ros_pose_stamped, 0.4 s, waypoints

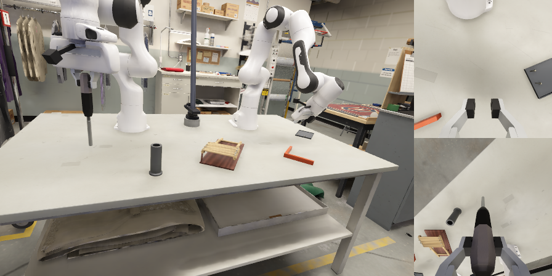R 577 -508 308, 0 0 -100, -61 -79 0, 27. L 350 505 126, -54 -16 -82, -28 96 0, 22. Camera 1292 -425 406, -87 36 -33, 35 93 10
right_pose: {position: {x: 0.5771, y: -0.5084, z: 0.3078}, orientation: {x: -0.947, y: 0.321, z: 0.002, w: 0.002}}
right_gripper: {position: 0.0273}
left_pose: {position: {x: 0.3499, y: 0.5046, z: 0.1258}, orientation: {x: 0.135, y: -0.945, z: 0.044, w: 0.293}}
left_gripper: {position: 0.0220}

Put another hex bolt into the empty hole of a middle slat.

right_pose: {position: {x: 0.5771, y: -0.5082, z: 0.3087}, orientation: {x: -0.947, y: 0.321, z: 0.002, w: 0.002}}
right_gripper: {position: 0.0000}
left_pose: {position: {x: 0.3197, y: 0.5726, z: 0.1260}, orientation: {x: 0.409, y: -0.848, z: 0.148, w: 0.304}}
